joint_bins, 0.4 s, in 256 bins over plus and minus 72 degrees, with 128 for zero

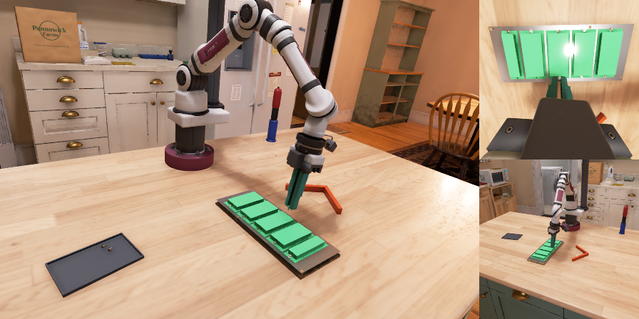R joints -11 46 89 -26 56 99, 448 51 61, -1 -15 -99, -100 9 -1, 6. Camera 863 -446 431, -73 56 -39, 58 81 9

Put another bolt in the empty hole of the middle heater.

126 130 127 125 128 131 0
